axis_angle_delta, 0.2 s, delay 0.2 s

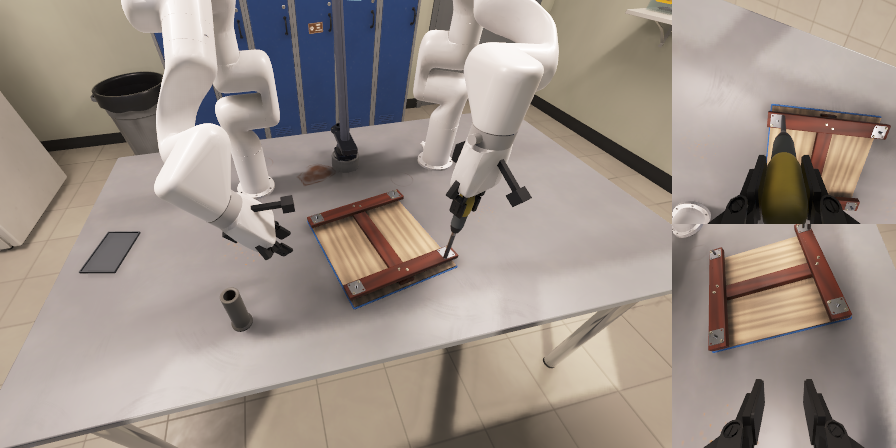R 450 -263 135, -10 56 -82, 99 -2 -13, 40. L 513 140 219, 0 -1 -100, 31 -95 1, 34. Camera 940 -231 658, -69 14 -71, 22 98 -2

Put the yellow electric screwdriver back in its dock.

right position: 1.5 4.4 1.8; rotation: 0.02 0.78 -0.62 26.8; gripper: 5.0
left position: -0.3 -0.9 3.3; rotation: -0.12 0.17 -0.98 1.3; gripper: 0.0
